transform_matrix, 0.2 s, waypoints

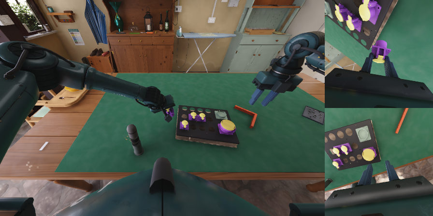R 449 -396 242, -1 0 -100, -16 -99 0, 37. L 535 -31 119, 50 -34 -79, -5 90 -42, 31. Base. Head 0 44. Camera 111 0 534, 72 0 -70, 0 -100 0
right matrix: 0.986 -0.165 -0.009 0.449 -0.165 -0.986 -0.001 -0.396 -0.009 0.003 -1.000 0.242; gripper: 0.037
left matrix: -0.863 -0.054 0.502 0.535 -0.256 0.904 -0.343 -0.031 -0.436 -0.425 -0.794 0.119; gripper: 0.031
base: 0.000 0.000 0.000
head: 0.001 0.769

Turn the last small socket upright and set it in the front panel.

right matrix: 0.986 -0.165 -0.009 0.449 -0.165 -0.986 -0.001 -0.396 -0.009 0.002 -1.000 0.241
left matrix: -0.831 0.046 0.554 0.540 -0.157 0.936 -0.314 -0.072 -0.533 -0.348 -0.771 0.121; gripper: 0.000
